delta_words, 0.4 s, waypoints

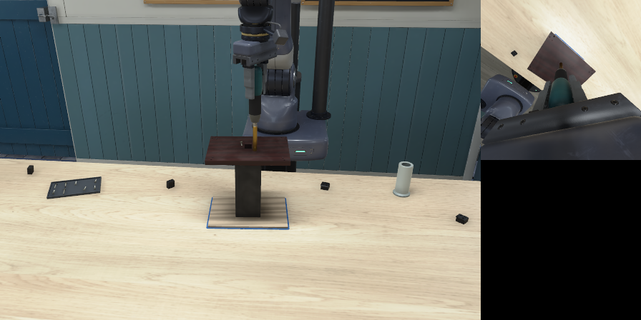R 33 304 1012, 1 100 1, -59 1 -80, 35. Base. Camera 649, 0 43 90, 100 1 0

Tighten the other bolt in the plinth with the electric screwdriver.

R left 3 up 20 away 2 tipaway 0 close 35 B500500500
